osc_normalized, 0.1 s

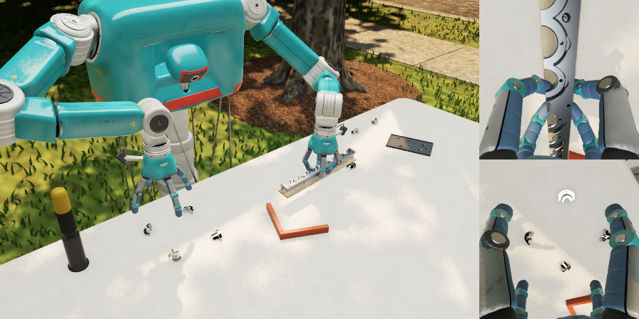R 331 -221 129, 0 0 -100, 0 100 0, 126, tips 0 -73 123, 72 0 123, 0 72 123, -72 0 123. L 412 255 55, -1 0 -100, 67 74 0, 28, tips 0 22 120, 19 0 119, 0 -19 119, -21 0 120. Base. Camera 1072 -571 734, -67 53 -53, 62 79 0

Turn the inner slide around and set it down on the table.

[0.000, 0.000, 0.000, 0.000, 0.000, 0.000, -1.00, 0.000, 0.000, 0.000, 0.000, 0.000, 0.000, 0.000, 0.000, 0.000, 0.000, 0.000, 0.000, -0.015, -0.010, 0.000, -0.010, -0.008, 0.117, 0.79, 0.000, 0.000, 0.000, 0.000, 0.000, 0.000, 0.000, 0.000, 0.000, 0.000, 0.000, 0.000, 0.000, 0.000, 0.000]
